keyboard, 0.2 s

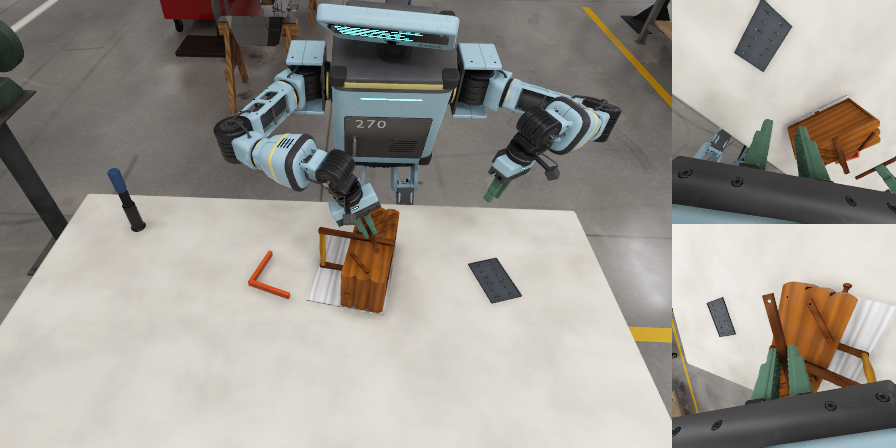R 82 808 765, 40 92 -2, -89 39 -22, 11. L 399 755 842, -24 97 0, -77 -19 -61, 28. Base. Camera 1823, 0 71 70, 100 0 0

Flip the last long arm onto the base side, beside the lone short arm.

R> a2 f23 s4 k2 q9 j11 x3 L> d32 f9 w11 l9
